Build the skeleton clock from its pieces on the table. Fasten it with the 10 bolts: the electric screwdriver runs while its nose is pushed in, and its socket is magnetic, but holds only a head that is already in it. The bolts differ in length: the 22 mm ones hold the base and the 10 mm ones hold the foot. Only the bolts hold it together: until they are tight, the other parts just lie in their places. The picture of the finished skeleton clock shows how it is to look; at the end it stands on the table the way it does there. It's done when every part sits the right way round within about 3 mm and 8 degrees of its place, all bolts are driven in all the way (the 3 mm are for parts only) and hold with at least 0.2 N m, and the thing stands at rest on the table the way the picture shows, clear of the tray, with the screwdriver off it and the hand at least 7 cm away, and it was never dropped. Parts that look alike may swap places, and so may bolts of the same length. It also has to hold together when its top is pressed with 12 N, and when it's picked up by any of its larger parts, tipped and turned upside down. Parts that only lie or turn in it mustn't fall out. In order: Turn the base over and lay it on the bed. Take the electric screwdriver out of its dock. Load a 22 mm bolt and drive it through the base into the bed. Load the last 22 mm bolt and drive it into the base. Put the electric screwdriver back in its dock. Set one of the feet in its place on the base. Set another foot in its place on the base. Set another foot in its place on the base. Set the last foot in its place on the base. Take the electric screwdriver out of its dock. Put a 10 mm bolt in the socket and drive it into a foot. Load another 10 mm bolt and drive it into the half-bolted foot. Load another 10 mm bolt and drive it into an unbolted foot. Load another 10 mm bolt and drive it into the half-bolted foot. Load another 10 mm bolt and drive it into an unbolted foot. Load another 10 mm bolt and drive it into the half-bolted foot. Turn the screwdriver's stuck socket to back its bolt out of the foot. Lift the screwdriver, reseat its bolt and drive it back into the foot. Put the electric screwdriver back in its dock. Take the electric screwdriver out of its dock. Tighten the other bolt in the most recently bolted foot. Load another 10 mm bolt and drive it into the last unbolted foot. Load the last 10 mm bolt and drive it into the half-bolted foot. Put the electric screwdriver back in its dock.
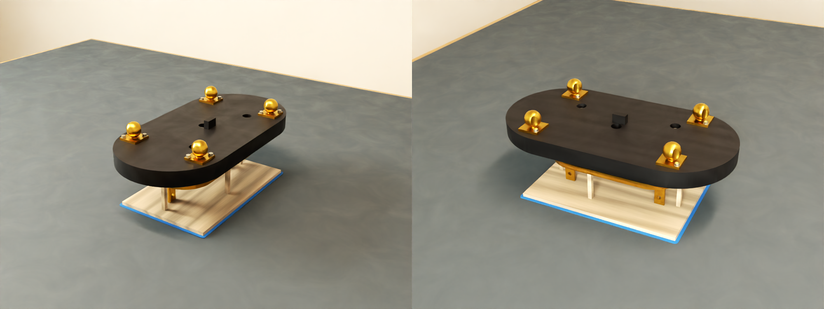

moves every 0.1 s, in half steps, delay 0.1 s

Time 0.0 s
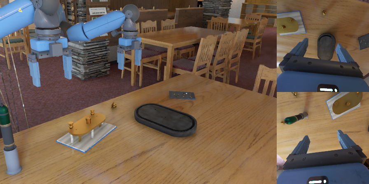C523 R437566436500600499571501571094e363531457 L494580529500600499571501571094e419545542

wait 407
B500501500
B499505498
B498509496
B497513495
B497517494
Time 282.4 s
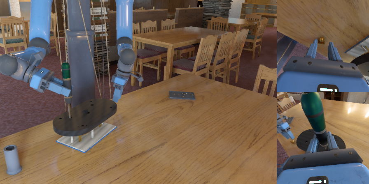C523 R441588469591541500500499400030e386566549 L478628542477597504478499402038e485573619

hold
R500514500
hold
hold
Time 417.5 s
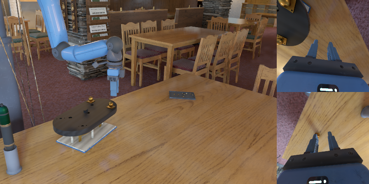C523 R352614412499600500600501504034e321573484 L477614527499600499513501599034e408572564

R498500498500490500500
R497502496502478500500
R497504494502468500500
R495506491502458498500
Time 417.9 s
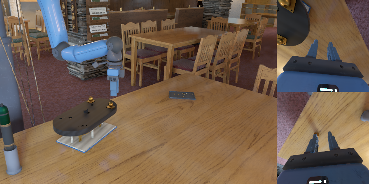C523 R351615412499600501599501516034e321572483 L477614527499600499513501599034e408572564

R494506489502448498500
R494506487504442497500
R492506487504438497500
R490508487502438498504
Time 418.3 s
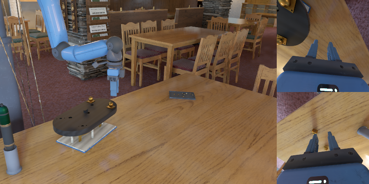C523 R350616409500600504584498554034e321572481 L477614527499600499513501599034e408572564

R492508489502438498500
R492506489504438497500
R492506487503438495497
R492508487503440495500
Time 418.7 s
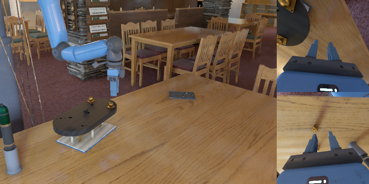C523 R348618407500600506550495586038e321571478 L477614527499600499513501599034e408572564

R494506487501440496500
R494506487501438496500
R494508487503438493500
R494508487503438493500
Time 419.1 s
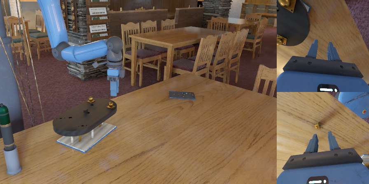C523 R347620404500600509506491599035e322570474 L477614527499600499513501599034e408572564

R492506487503438493500
R490508489503440493500
R492508489501440492504
R494506487501438492500
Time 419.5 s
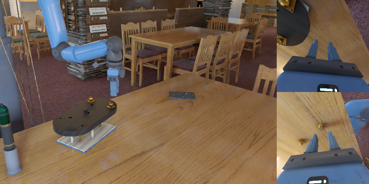C523 R345621401501599512460490591035e322569471 L477614527499600499513501599034e408572564

R494506487503438491500
R492508489503440491500
R492506487501440492500
R492506487501440492500
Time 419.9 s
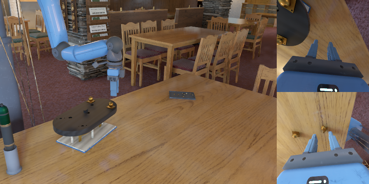C523 R344623399501599514423492563039e322568467 L477614527499600499513501599034e408572564

R492506489502440490500
R492506489502442490503
R495506491501450492500
R495512495501462494500
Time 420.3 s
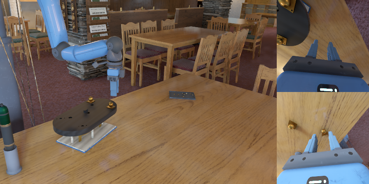C523 R342625396502599517403498523039e322566464 L477614527499600499513501599034e408572564

R498518498501476496500
R500520502500486498496
R500512502
R500504500500498500500
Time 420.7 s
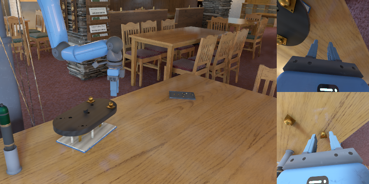C523 R341628396501598518400500506042e322566462 L477614527499600499513501599034e408572564

R500498500500500500506
hold
hold
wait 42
R501510504
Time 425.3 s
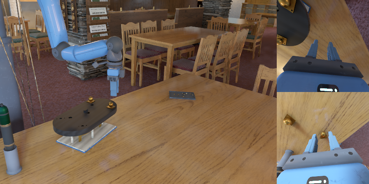C523 R341628396501598518400500506038e322566462 L477614527499600499513501599034e408572564

R500528510
R500538516500502500500
R502540514500502500494
R502534510
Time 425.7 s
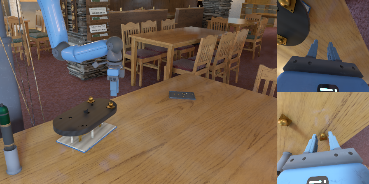C523 R341633398501598518400500507038e322566464 L477614527499600499513501599034e408572564

R501522508
R501512504
hold
hold
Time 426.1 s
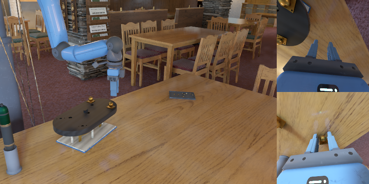C523 R342639399501598518400500507032e322567464 L477614527499600499513501599034e408572564

R500500500500500500468
hold
hold
hold
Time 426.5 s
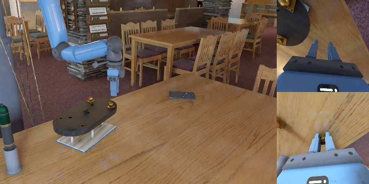C523 R342639399501598518400500507020e322567464 L477614527499600499513501599034e408572564

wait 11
R500498500
R502482502
R505466505497502505500
R512466512490504514500
R521476521481506523500
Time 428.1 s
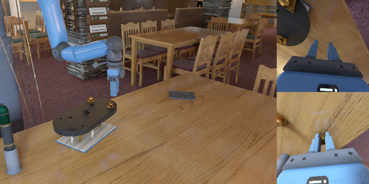C523 R342636400500599517400499508020e322567466 L477614527499600499513501599034e409572564

R531482530474508528500
R538482535467510533500
R542482536462508532500
R546482535460506528500
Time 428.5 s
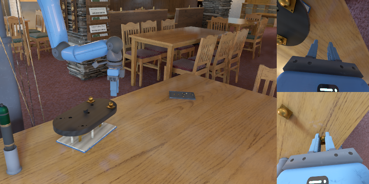C523 R349631406480598498403481516020e325571477 L477614527499600499513501599034e409572564

R548482535455502525500
R552482535453498521500
R554480534452494515500
R554480536451492512500
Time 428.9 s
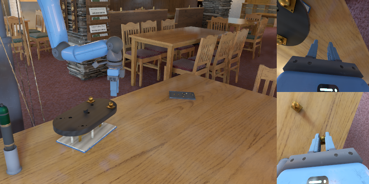C523 R359627413462586466408469526020e325573488 L477614527499600499513501599034e409572564

R554482536453488507500
R556482536452484503500
R556480536454480501500
R556478536455476497500
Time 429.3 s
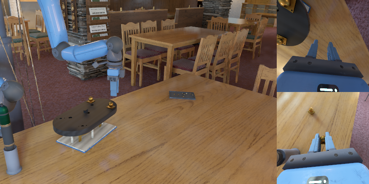C523 R372622421462565434408475529020e324574495 L477614527499600499513501599034e409572564

R556478534456472493500
R558478536460468492500
R559478540462466490500
R561480541466464489500
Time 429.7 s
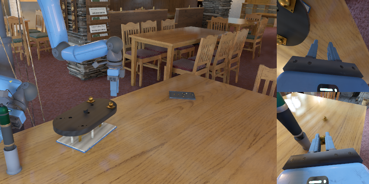C523 R385618429481540410402486515020e321574498 L477614527499600499513501599034e409572564

R561480539470460488500
R561478539472458486500
R563480541474456486500
R563482543478454487500
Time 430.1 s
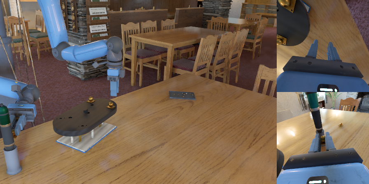C523 R398613439512517402401497488020e317574500 L477614527499600499513501599034e409572564

R562482545482454489500
R558482548484452490500
R558482548487450492500
R558480550491448491500
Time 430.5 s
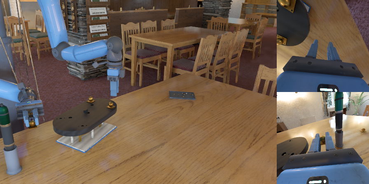C523 R412609449546501411411501454020e313574500 L477614527499600499513501599034e409572564

R558480550493448495500
R554480546493450497500
R547484539496456499500
R537492533498462500500
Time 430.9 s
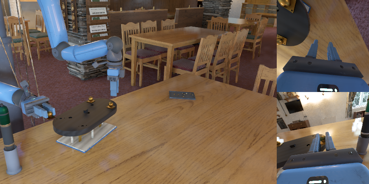C523 R424605460576493435435501424020e308574500 L477614527499600499513501599034e409572564

R525504520498474500500
R513516508498486500500
R507514503
hold
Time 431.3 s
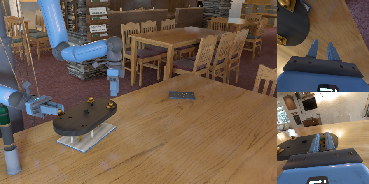C523 R430606466588493452452499412020e308574500 L477614527499600499513501599034e408572564

hold
hold
hold
hold
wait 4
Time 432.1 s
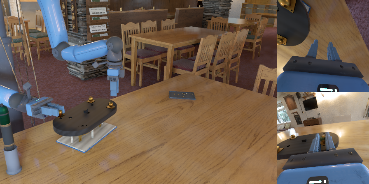C523 R431607466588493453452499412020e309574500 L477614527499600499513501599034e408572564

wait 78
R500502500
R500506502502500502500
R502508502
R502506502
R500504502500502502500
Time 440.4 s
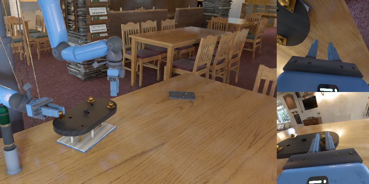C523 R431608466588494452452500412020e309574500 L477614527499600499513501599034e408572564

R500504502
R500504500500500500500
R500504500
R500504500
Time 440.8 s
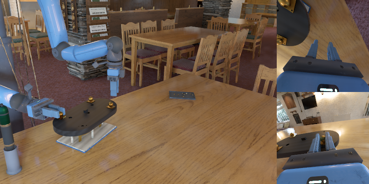C523 R431609466587495452452499412020e310574500 L477614527499600499513501599034e409572564

R502506500
hold
R500502500
hold
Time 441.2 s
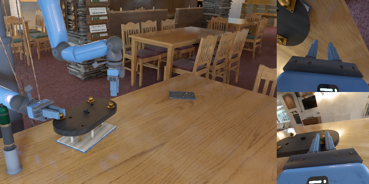C523 R431610466587494452452500412020e311574500 L477614527499600499513501599034e409572564

hold
hold
R500502500500500500515
R500502500500500500514
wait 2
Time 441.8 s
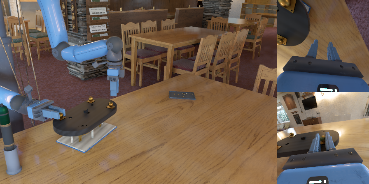C523 R431610466587494452452500412020e311574500 L477614527499600499513501599034e408572564

hold
hold
hold
hold
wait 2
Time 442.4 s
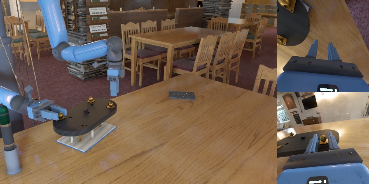C523 R431611466587494452452500412034e311574500 L477614527499600499513501599034e409572564

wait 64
R490498503
R473496510504502499500
R463494510510508498500
R459494496519516495500
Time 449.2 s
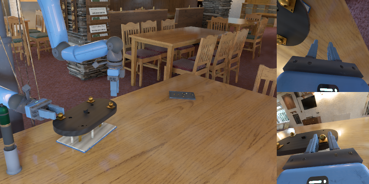C523 R427610467587495451451502413034e308574500 L477614527499600499513501599034e409572564

R457496480531524491500
R453500469539530488500
R450502465544534485500
R450504463546538481500
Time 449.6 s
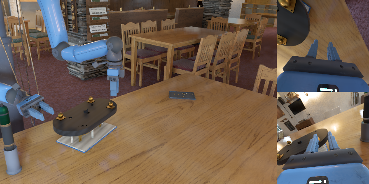C523 R417610462576504435436526428034e301573500 L477614527499600499513501599034e408572564

R452504463545540477500
R454504463540540474500
R456504462538540470500
R460504462535540466500
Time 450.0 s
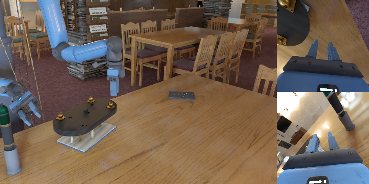C523 R407610454556516419428558462034e299573499 L477614527499600499513501599034e409572564

R462506461535540462504
R462506463530540461500
R462506463528540459500
R464506463526540458500
